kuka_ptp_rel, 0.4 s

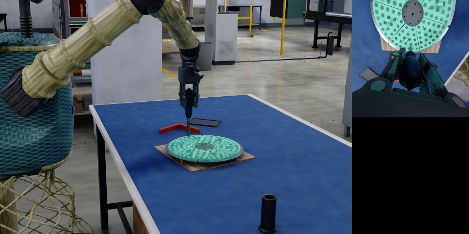R joints 131 16 53 106 -53 -62 -32, 662 52 183, 0 1 -100, -99 -15 0, 34. Torso joints 513. Base. Camera 370 -1765 646, 12 95 -27, 99 -13 0

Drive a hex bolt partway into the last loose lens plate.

PTP_REL {A1 -0.01, A2 0.05, A3 -0.14, A4 0.17, A5 -0.10, A6 0.18, A7 0.03}
GRIP(24.0)
